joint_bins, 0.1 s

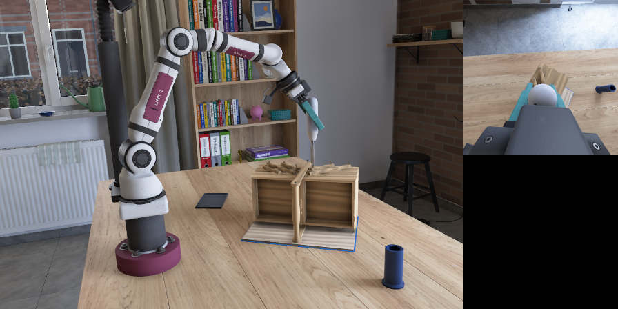R joints -12 20 87 -31 51 18, 530 62 309, 54 -10 -84, -17 -98 0, 34. Camera -18 -1036 523, 24 94 -23, 96 -26 -6

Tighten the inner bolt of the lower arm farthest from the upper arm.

128 128 128 128 128 128 2
